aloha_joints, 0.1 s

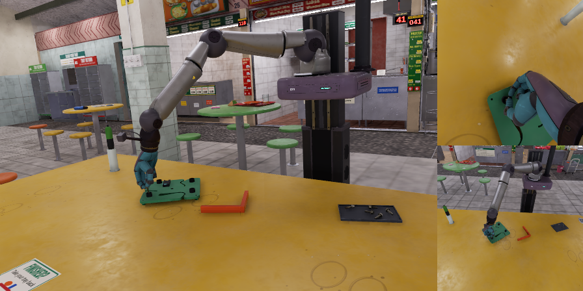R joints 49 84 23 53 131 -42 -85, 561 -396 39, 19 37 -91, -21 -89 -41, 0, tips 17 34 107, 19 55 108, 6 43 71, -10 41 63, -21 40 57. Torso joints 816. Base. Camera 1306 466 421, -79 -58 -22, -57 81 -8
[0.847, 1.467, 0.395, 0.926, 2.282, -0.732, -1.481, 0.00, 0.017, 0.034, 0.107, 0.019, 0.055, 0.108, 0.006, 0.043, 0.071, -0.010, 0.041, 0.063, -0.021, 0.040, 0.057, 0.816, 0.000, 0.000, 0.000]

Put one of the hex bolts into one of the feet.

[0.845, 1.472, 0.394, 0.921, 2.281, -0.730, -1.480, 0.00, 0.017, 0.036, 0.106, 0.019, 0.054, 0.107, 0.006, 0.043, 0.071, -0.010, 0.040, 0.064, -0.021, 0.040, 0.057, 0.816, 0.000, 0.000, 0.000]
